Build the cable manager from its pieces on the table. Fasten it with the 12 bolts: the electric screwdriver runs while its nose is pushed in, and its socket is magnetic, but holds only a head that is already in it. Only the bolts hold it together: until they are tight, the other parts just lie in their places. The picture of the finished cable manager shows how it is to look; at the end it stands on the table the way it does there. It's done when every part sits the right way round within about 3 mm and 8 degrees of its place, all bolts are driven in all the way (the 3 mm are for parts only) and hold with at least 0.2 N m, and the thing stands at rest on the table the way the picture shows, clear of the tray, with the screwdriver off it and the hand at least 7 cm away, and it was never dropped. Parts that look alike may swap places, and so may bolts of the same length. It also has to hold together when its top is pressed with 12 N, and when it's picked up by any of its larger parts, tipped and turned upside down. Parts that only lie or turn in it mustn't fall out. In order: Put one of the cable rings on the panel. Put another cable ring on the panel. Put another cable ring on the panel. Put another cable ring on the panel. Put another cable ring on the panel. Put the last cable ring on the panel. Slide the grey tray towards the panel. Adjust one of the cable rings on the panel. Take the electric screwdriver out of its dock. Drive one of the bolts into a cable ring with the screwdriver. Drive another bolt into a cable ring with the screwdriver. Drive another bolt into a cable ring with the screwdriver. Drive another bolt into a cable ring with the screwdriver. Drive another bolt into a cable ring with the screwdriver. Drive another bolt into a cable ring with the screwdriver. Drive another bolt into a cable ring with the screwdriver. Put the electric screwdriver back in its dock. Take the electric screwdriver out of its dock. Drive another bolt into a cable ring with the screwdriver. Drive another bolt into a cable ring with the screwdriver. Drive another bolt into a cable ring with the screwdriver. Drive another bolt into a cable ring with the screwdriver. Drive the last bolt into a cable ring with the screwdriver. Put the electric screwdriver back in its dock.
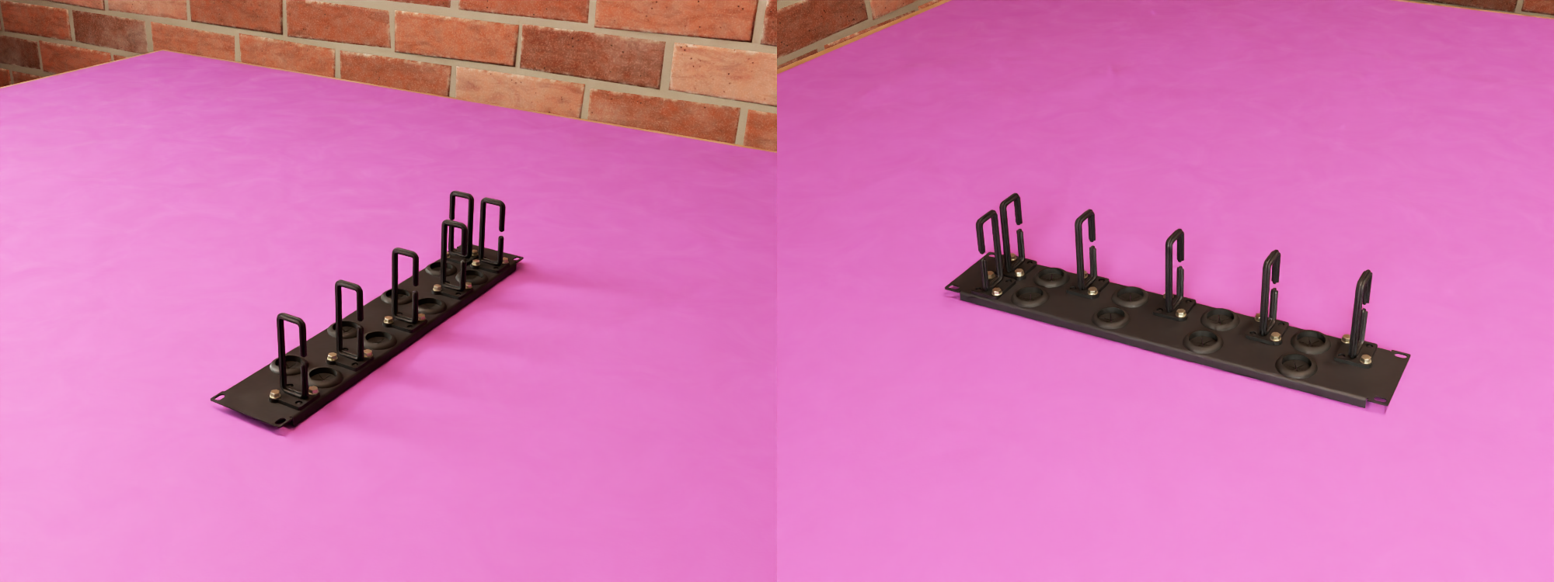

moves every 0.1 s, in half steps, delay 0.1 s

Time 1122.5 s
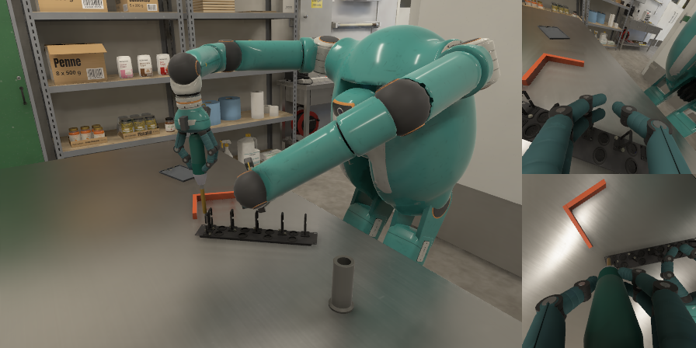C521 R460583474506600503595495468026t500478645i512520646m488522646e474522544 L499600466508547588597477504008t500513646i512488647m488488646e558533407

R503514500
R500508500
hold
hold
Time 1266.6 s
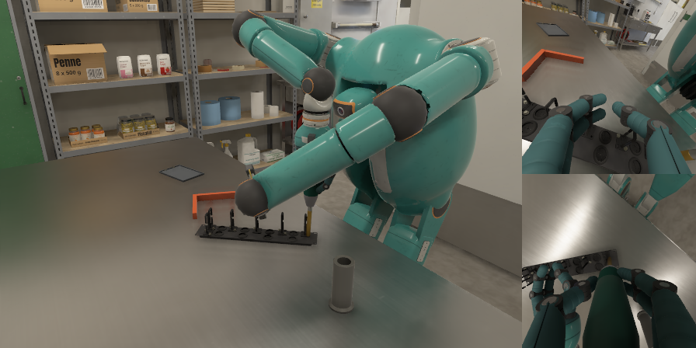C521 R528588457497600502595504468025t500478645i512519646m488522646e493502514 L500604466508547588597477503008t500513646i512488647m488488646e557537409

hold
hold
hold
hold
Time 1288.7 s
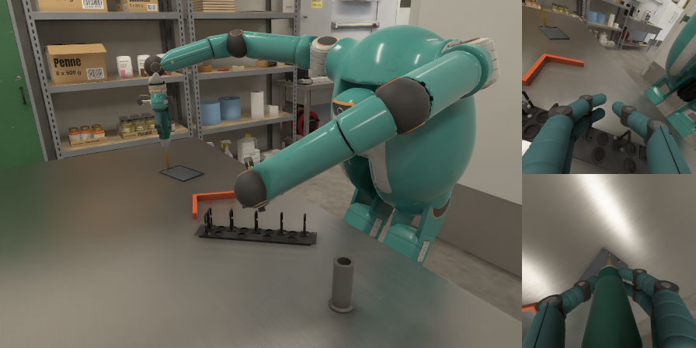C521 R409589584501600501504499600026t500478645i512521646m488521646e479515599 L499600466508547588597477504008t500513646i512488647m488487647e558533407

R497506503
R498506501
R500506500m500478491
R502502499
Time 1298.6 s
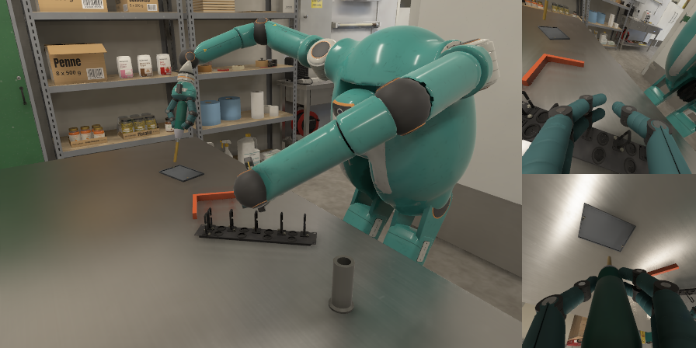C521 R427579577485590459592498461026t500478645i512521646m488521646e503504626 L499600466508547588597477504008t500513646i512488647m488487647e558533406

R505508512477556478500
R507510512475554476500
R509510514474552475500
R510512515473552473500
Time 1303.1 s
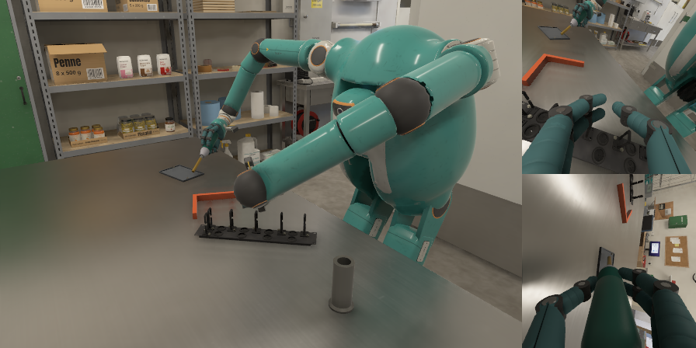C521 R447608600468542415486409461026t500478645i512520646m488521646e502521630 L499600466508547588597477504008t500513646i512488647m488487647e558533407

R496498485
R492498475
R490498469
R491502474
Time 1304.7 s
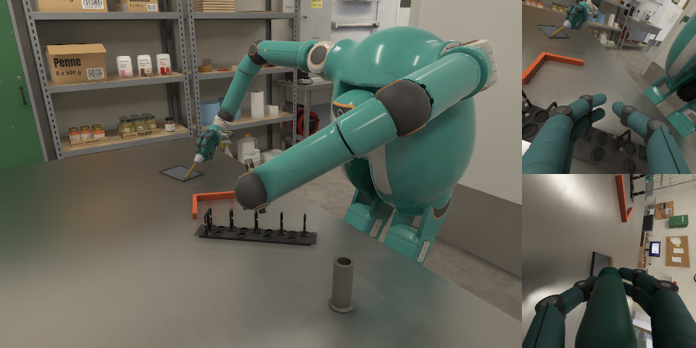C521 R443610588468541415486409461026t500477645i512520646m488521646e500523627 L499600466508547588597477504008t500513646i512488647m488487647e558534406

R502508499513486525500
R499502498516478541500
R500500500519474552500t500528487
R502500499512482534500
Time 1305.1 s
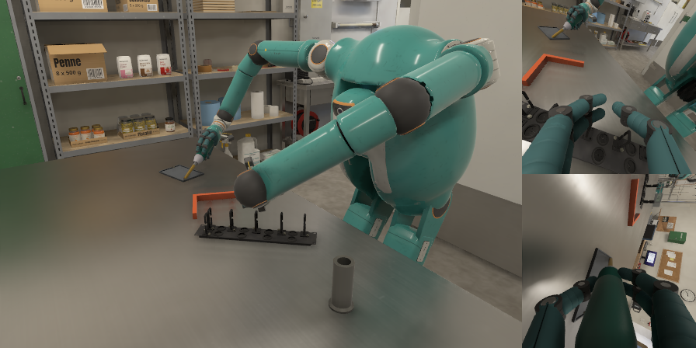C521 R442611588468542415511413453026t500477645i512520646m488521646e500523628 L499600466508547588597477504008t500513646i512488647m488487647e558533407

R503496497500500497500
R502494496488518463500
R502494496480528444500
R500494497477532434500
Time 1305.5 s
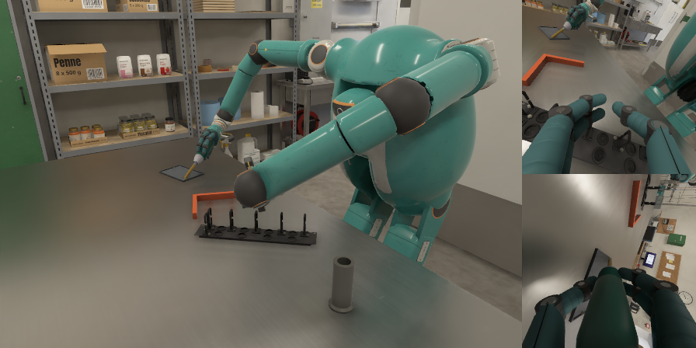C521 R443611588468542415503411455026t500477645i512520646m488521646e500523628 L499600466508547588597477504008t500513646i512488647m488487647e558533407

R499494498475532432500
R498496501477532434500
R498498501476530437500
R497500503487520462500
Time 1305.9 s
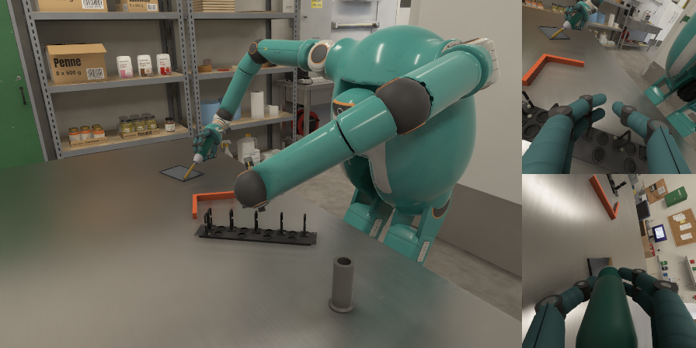C521 R442610588468543415451416476026t500477645i512520646m488521646e500522627 L499600466508547588597477504008t500513646i512488647m488487647e558533407

R497502503500500500500
R498502504512484534500
R501504504522474555500
R503502503525468565500
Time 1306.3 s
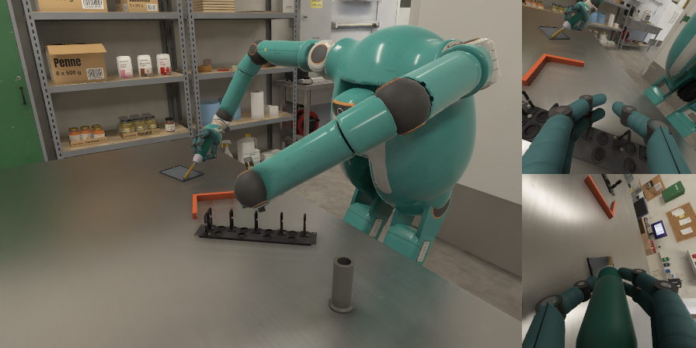C521 R442611588468542415456414474026t500477645i512520646m488521646e500523627 L499600466508547588597477504008t500513646i512488647m488487647e558533407

R503502500526466566500e497502497
R503502500526466566500 Le500500500
R500500500526466569500
R507510502524470558500
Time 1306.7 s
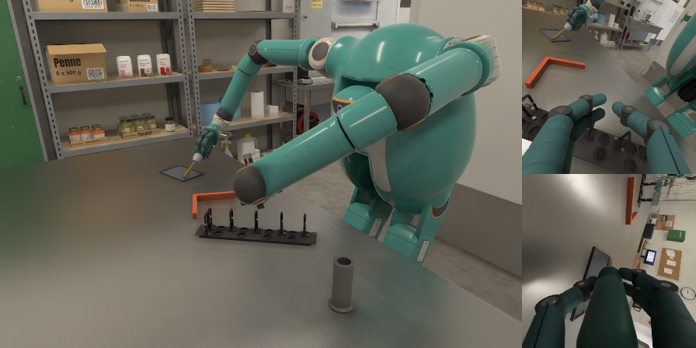C521 R442611589468542415510413453026t500477645i512520646m488521646e500523627 L499600466508547588597477504008t500513646i512488647m488487647e558532408

R494486502518478547500m500480493
R497488505510490518500
R498484507495506488500
R496474508485520463500
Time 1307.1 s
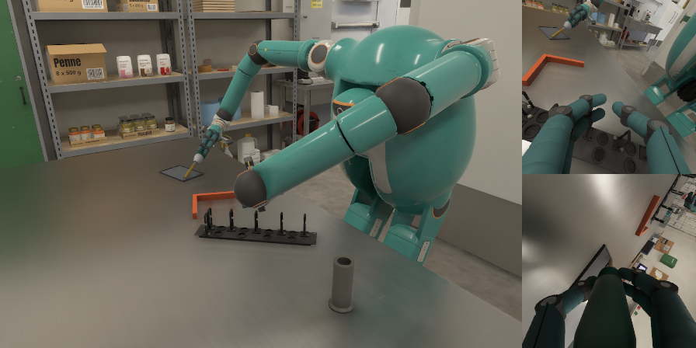C521 R442610589468542415534422448026t500477645i512520646m488521646e500522628 L499600466508547588597477504008t500513646i512488647m488487647e558533407

R499468508480528444500
R498468510480528444500
R498474510482524453500
R499482508487514469500
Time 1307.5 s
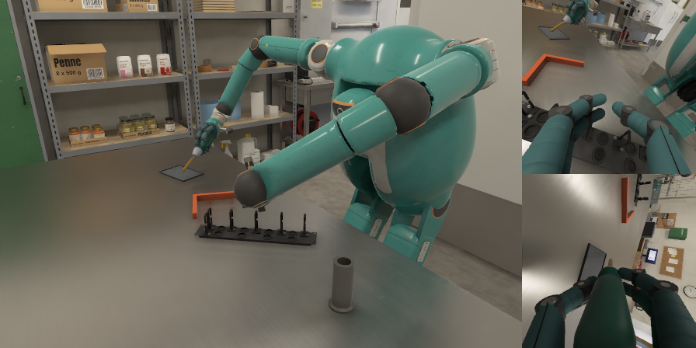C521 R441604591468543415496410456026t500477645i512520646m488521646e501518628 L499600466508547588597477504008t500513646i512488647m488487647e558533407

R500492503494506487500
hold
R500498500
hold
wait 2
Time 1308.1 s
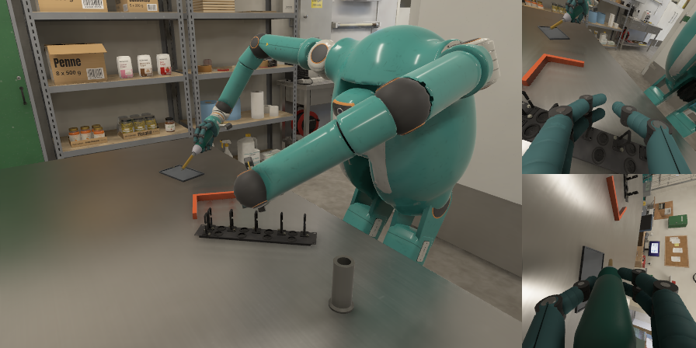C521 R441603592468542415485409460026t500477645i512520646m488521646e502517628 L499600466508547588597477504008t500513646i512488647m488487647e558533407

hold
hold
Rm500480493
hold
Rt500529486
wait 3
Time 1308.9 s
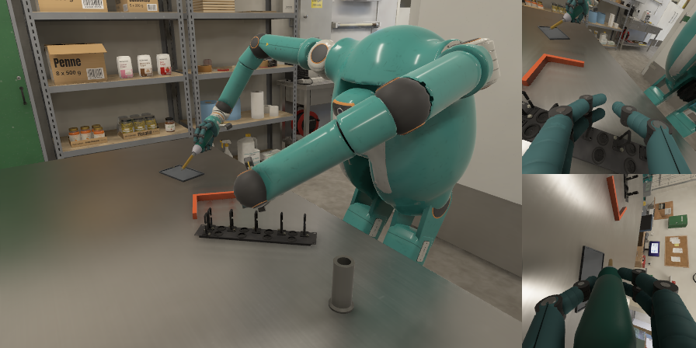C521 R441603592468542415485409460026t500477645i512520646m488521646e502517628 L499600466508547588597477504008t500513646i512488647m488487647e558533407

hold
hold
hold
hold
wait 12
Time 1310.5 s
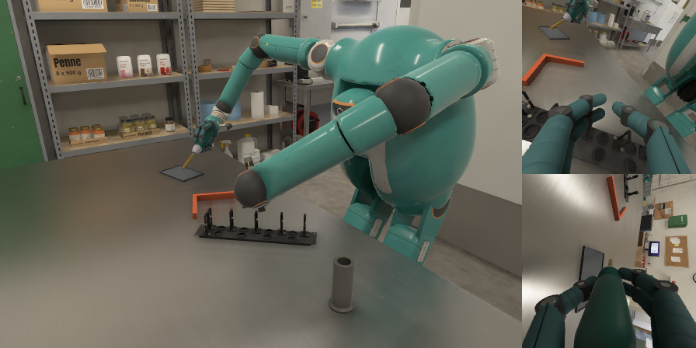C521 R441603592468542415485409460026t500477645i512520646m488521646e502517628 L499600466508547588597477504008t500513646i512488647m488487647e558533407

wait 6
Rm500481494
hold
hold
Rm500480493
hold
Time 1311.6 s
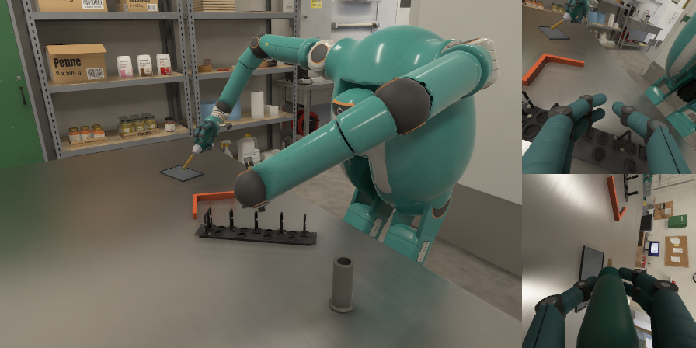C521 R441603592468542415485409460026t500477645i512520646m488521646e502517628 L499600466508547588597477504008t500513646i512488647m488487647e558533407

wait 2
R504496492500496500500
R506494479497490500500
R515492459494484499500
R526490440494476499500
R536482424494468499500
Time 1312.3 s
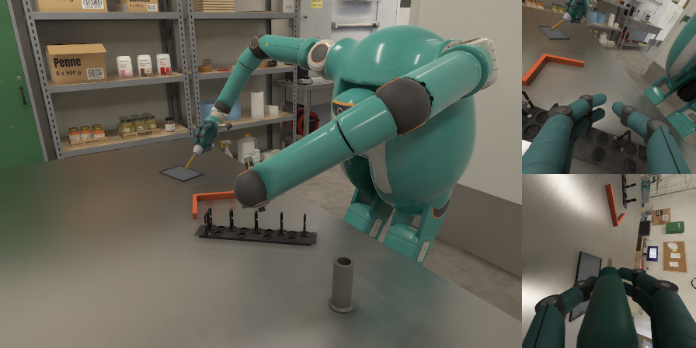C521 R444602585476540412489408461026t500477645i512520646m488521646e501517628 L499600466508547588597477504008t500513646i512488647m488487647e558533407

R541476414492464499500
R542476413492460499500
R544476415493460501500
R548474419491458502500
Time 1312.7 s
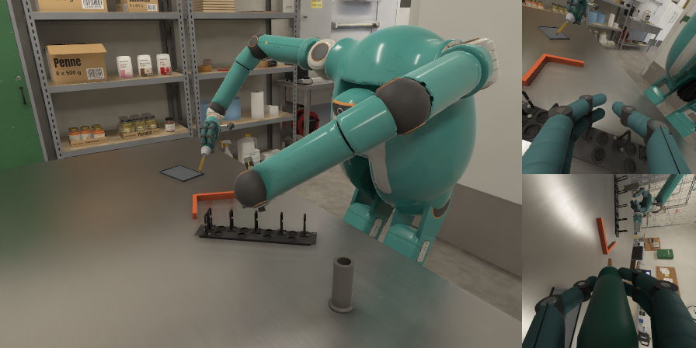C521 R452598570498536407497407464026t500477645i512520646m488521646e499518626 L499600466508547588597477504008t500513646i512488647m488487647e558533407

R549474424491458502500
R548472427491456505500
R552468428491454508500
R557466427492454509500e476500473
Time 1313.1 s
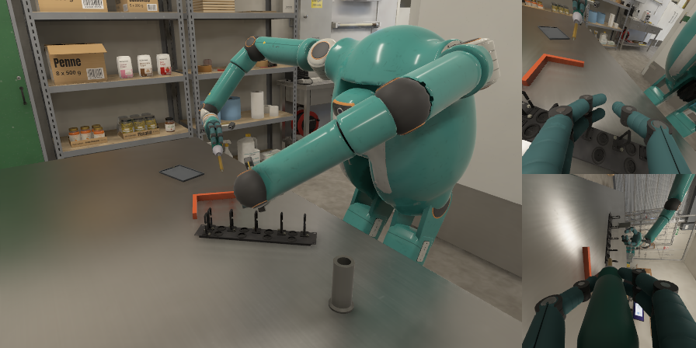C521 R463592553526530408510405471026t500477645i512520646m488521646e496519623 L499600466508547588597477504008t500513646i512488647m488487647e558533407

R558464429493452511500
R558462429493448514500
R561468432491446515500
R562468434491446518500
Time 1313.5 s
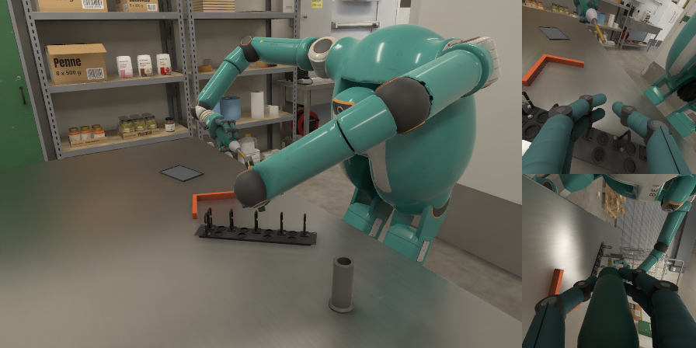C521 R476585538556529422526405483026t500477645i512520646m488521646e490520617 L499600466508547588597477504008t500513646i512488647m488487647e558533408

R563470438491444520500
R559472443491444523500
R552476447490444526500
R546480449490444529500
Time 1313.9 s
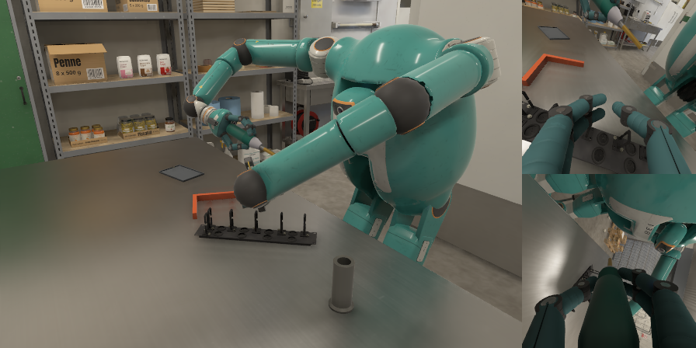C521 R490579525578535448543410504026t500477645i512520646m488521646e483521607 L499600466508547588597477504008t500513646i512488647m488487647e558533407

R542482447490446532500
R536482447490448535500e469484425
R534484446488448536500
R531488446489450537500
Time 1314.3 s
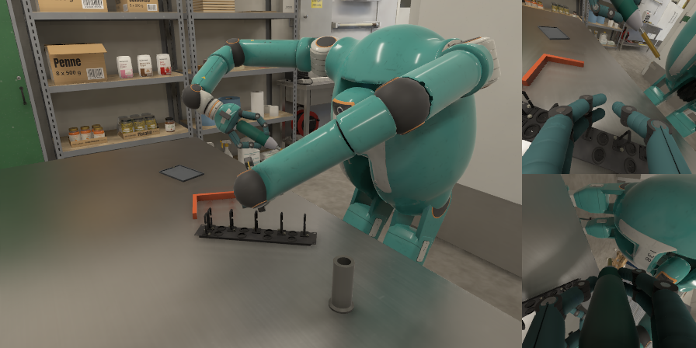C521 R500576514583551479556423531026t500477645i512520646m488521646e476520592 L499600466508547588597477504008t500513646i512488647m488487647e558533407

R529488445488450539500
R524492441485454538500
R520494437485454538500i500480492
R519490432485456541500
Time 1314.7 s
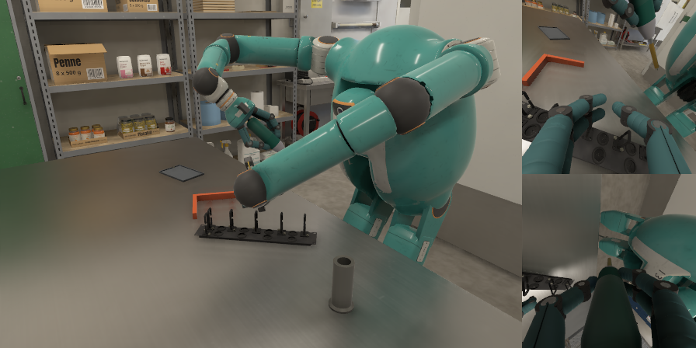C521 R506574503569572502558444559026t500478645i512520646m488521646e472516575 L499600466508547588597477504008t500513646i512488647m488487647e558533407

R521486425483456542500
R523484421480458542500e510458409
R525482420479458541500
R531484418479458541500
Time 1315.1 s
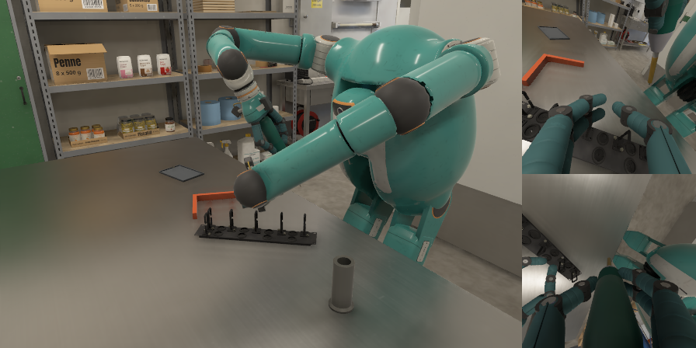C521 R510572485537592510546473585026t500478645i512520646m488522646e474507550 L499600466508547588597477504008t500513646i512488647m488487647e558533407

R535486414479460541500m500479492
R536498424481466537500
R532508438481470531500
R524522457487478521500
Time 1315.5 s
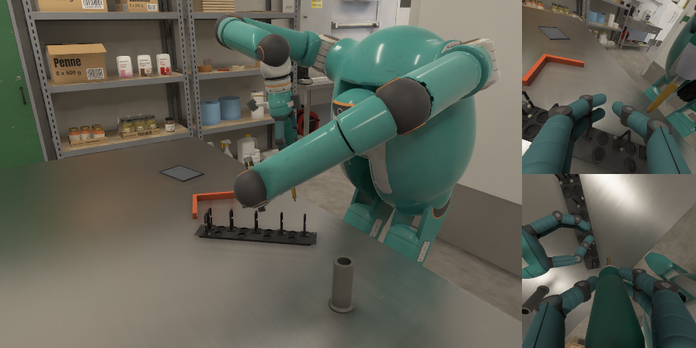C521 R517571468508600502524496597026t500478644i512521646m488522647e481502532 L499600465508547588597477504008t500513646i512488647m488487647e558533407

R517534473492488512500m500478492
R511542485494494505500
R509544495
R508536501500500500500t500527487
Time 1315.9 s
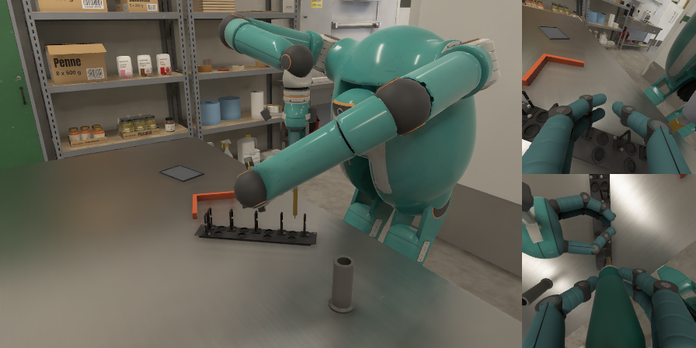C521 R520578463499600497515503599026t500478644i512521646m488522647e483504527 L499600466508547588597477504008t500513646i512488647m488487647e558533407

R507528502
R506516501
R504508499
R503502500
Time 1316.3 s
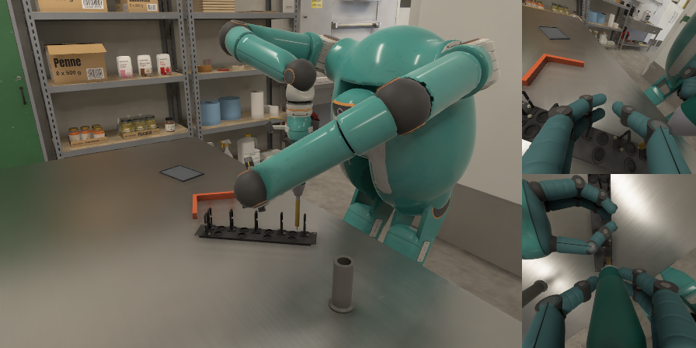C521 R521585463499600497515503599026t500478644i512521646m488522647e483508526 L499600466508547588597477504008t500513646i512488647m488487647e558533407

hold
hold
hold
hold
hold
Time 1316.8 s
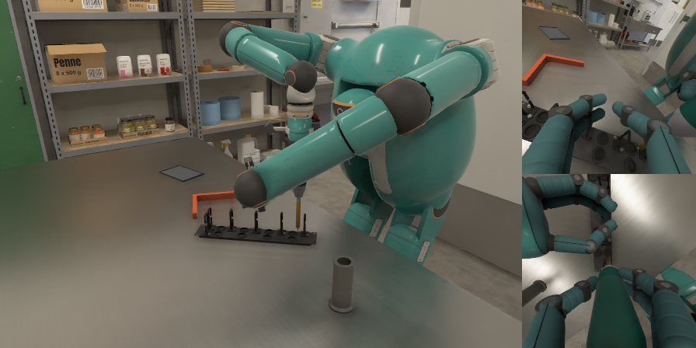C521 R521585463499600497515503599026t500478644i512521646m488522647e483508525 L499600466508547588597477504008t500513646i512488647m488487647e558533407

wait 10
Rt500527488i500479492
hold
Rm500477491
hold
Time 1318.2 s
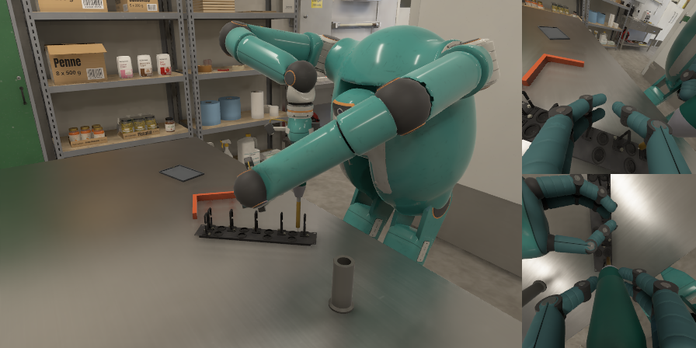C521 R521585463499600497515503599026t500478644i512521646m488522647e483508525 L499600466508547588597477504008t500513646i512488647m488487647e558533407

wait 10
Rt500526488
hold
hold
hold
hold
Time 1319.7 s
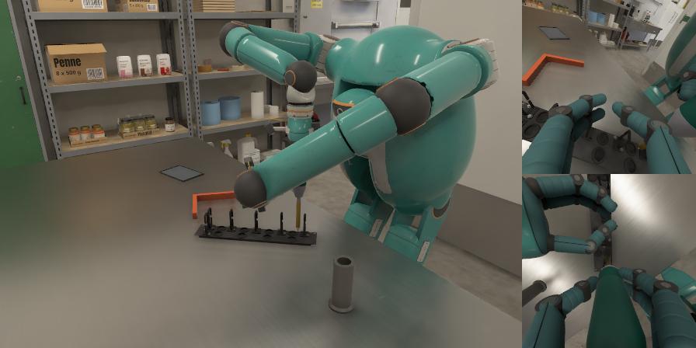C521 R521585463499600497515503599026t500478644i512521646m488522647e483508525 L499600466508547588597477504008t500513646i512488647m488487647e558533407

hold
hold
hold
hold
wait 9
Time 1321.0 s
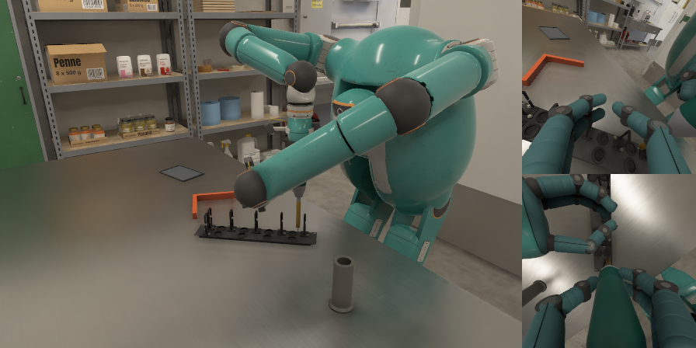C521 R521585463499600497515503599026t500478644i512521646m488522647e483508525 L499600466508547588597477504008t500513646i512488647m488487647e558533407

hold
hold
hold
hold
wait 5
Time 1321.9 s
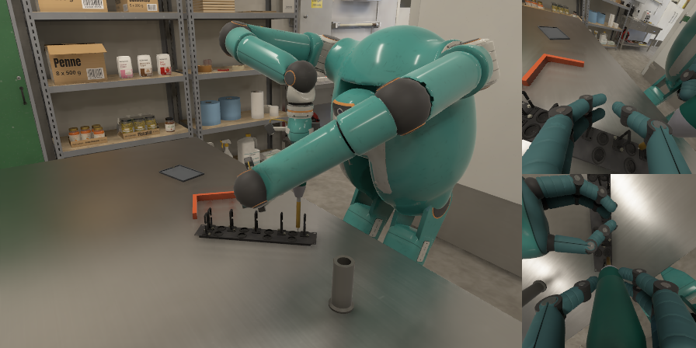C521 R521585463499600497515503599026t500478644i512521646m488522647e483508525 L499600466508547588597477504008t500513646i512488647m488487647e558533407

hold
Rt500526489
hold
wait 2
R501498502
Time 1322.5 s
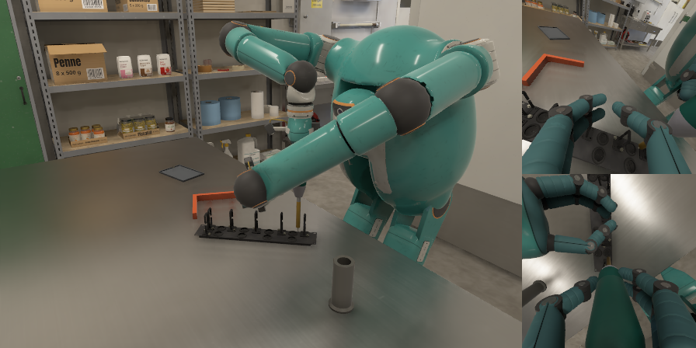C521 R521585463499600497515503599026t500478644i512521646m488522647e483508525 L499600466508547588597477504008t500513646i512488647m488487647e558533407

R504498502
R507500502e503492497
R511500504
R509500505
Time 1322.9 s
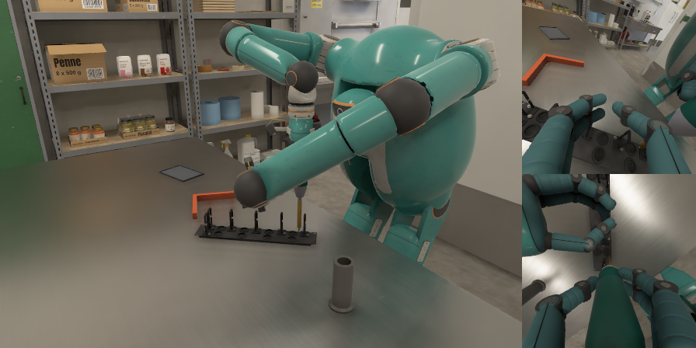C521 R523586463499600497515503599026t500478645i512521646m488522647e483507525 L499600466508547588597477504008t500513646i512488647m488487647e558533407

R507498502
R504500502m500476490
hold
R500500500
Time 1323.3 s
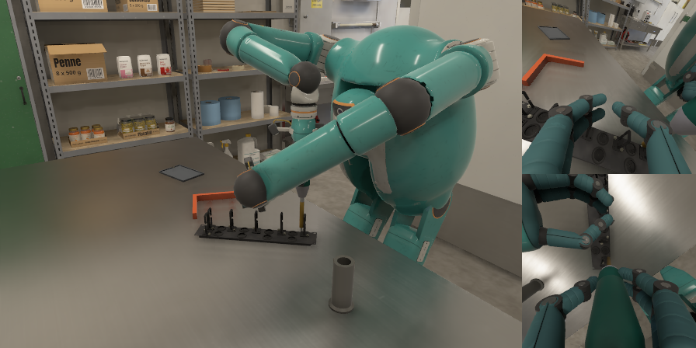C521 R524586464499600497515503599026t500478645i512521646m488522647e483507525 L499600466508547588597477504008t500513646i512488647m488487647e558533407

R500500500
R500502500
R500502500
R500502500
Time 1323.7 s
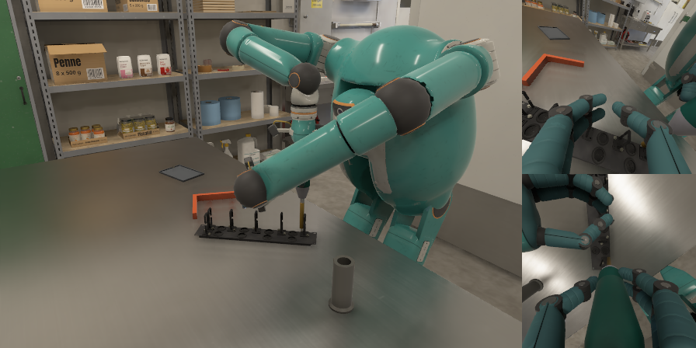C521 R524587464499600497515503599026t500478645i512521646m488522646e483508525 L499600466508547588597477504008t500513646i512488647m488487647e558533407

R500504500
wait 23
R500500500
R500496500
R500496500t500526489
R500494500i500479491
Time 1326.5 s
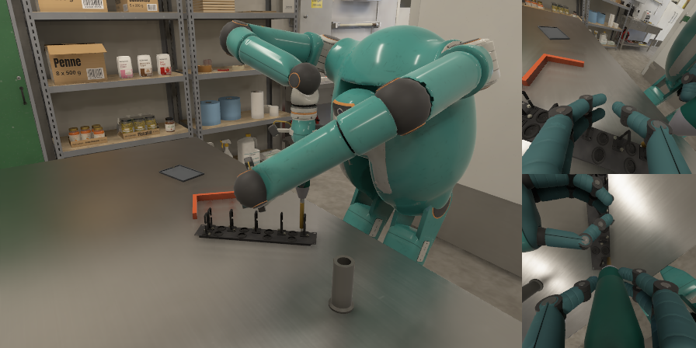C521 R524587464499600497515503599026t500478645i512521646m488522646e483508525 L499600466508547588597477504008t500513646i512488647m488487647e558533407

hold
hold
hold
hold
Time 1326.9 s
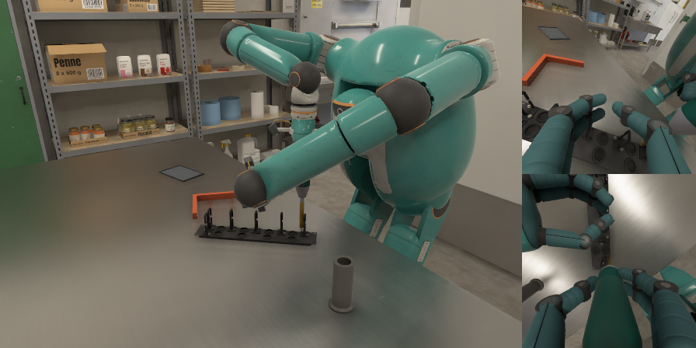C521 R524586464499600497515503599026t500478645i512520646m488522646e483508525 L499600466508547588597477504008t500513646i512488647m488487647e558533407

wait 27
R502496499
R502496496
Ri500480492
R500498497
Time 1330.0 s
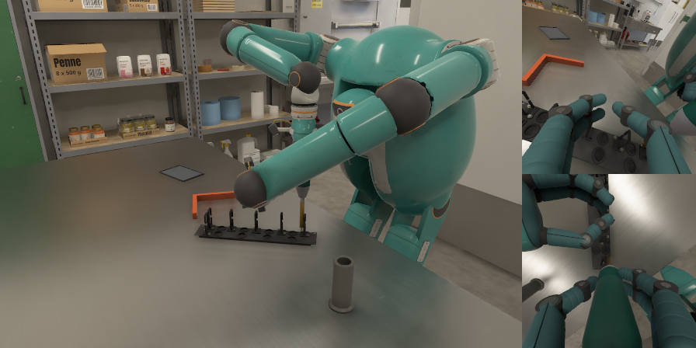C521 R524586463499600497515503599026t500478645i512520646m488522646e483507525 L499600466508547588597477504008t500513646i512488647m488487647e558533407

R500498497
R500500497
R500502500
hold
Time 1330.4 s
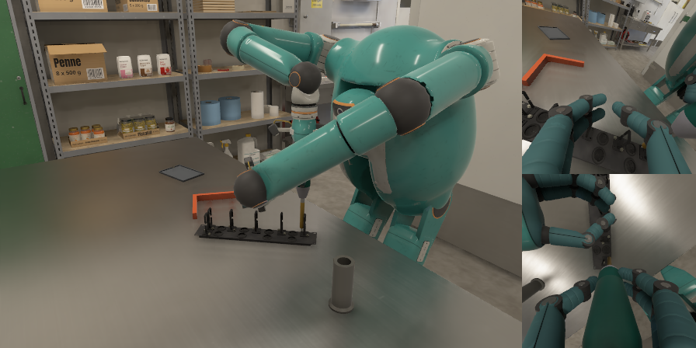C521 R524586463499600497515503599026t500478645i512520646m488522646e484508524 L499600466508547588597477504008t500513646i512488647m488487647e558533407

hold
R500500500
hold
R500502500
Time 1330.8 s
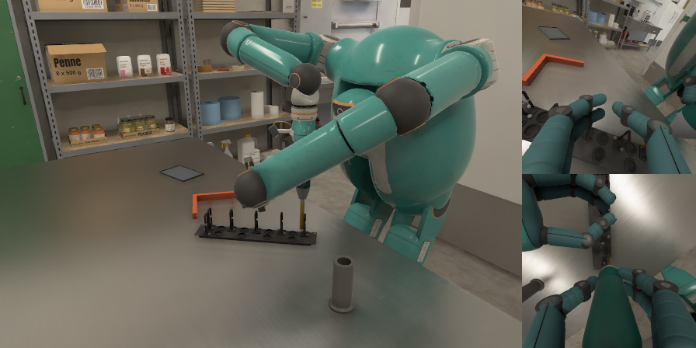C521 R524587463499600497515503599026t500478645i512520646m488522646e484508524 L499600466508547588597477504008t500513646i512488647m488487647e558533407

hold
hold
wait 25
R499498498
R499498498502500499500
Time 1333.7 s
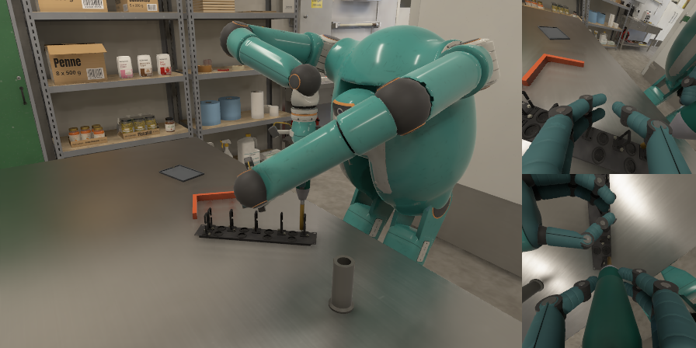C521 R524587463499600497515503599026t500478645i512520646m488522646e484508524 L499600466508547588597477504008t500513646i512488647m488487647e558533407

R499498498 L502500499
R497500497502500496500
R496500498 L500502500
R496500498502500496500
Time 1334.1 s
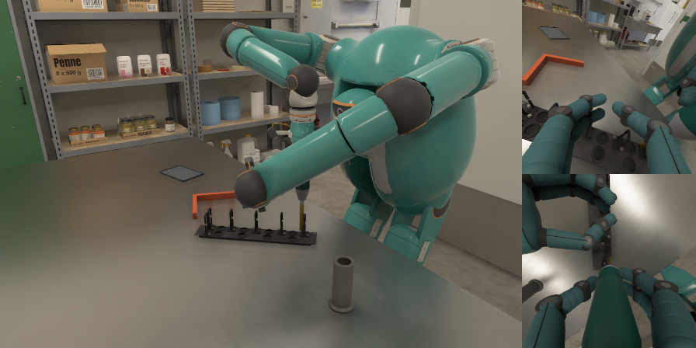C521 R523588462501600498515501599026t500478645i512520646m488521646e484509524 L499600465508547588597477504008t500513646i512488647m488487647e558533406

R496500498 L500500500
R497500497502500499500 L499498498
R499502498502500499500
R499502498 L498500501
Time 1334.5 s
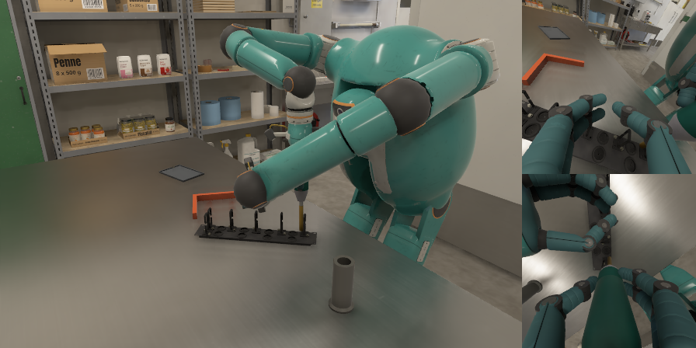C521 R523588462503600499515500599026t500478645i512520646m488521646e483510524 L499600465508547588597477504008t500513646i512488647m488487647e558533407

R499504498
R500506500 L500502500
R498508501
L499504498
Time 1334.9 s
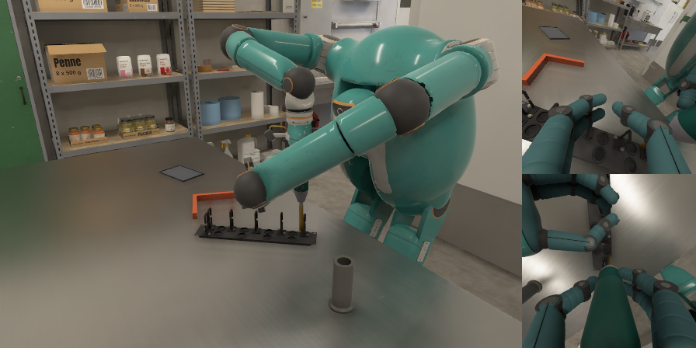C521 R522589461503600500515500599026t500478645i512520646m488521646e483510524 L499600465508547588597477504008t500513646i512488647m488487647e558533407

R498508501 L499510498
L499514498
L499514498
L498512501
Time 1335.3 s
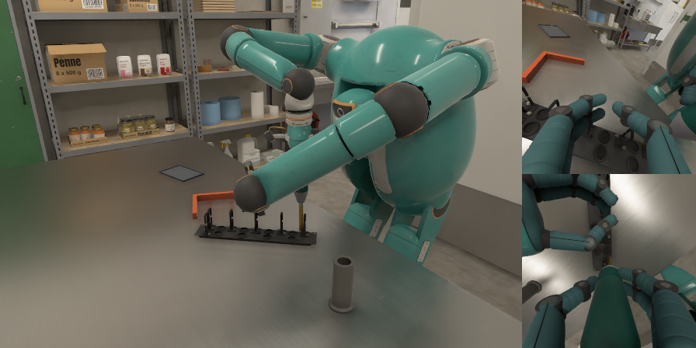C521 R522589461503600499515500599026t500478645i512520646m488521646e483511524 L499603465508547588597477504008t500513646i512488647m488487647e557535408

R500506500 L500512503
L498510501
L499508498
hold
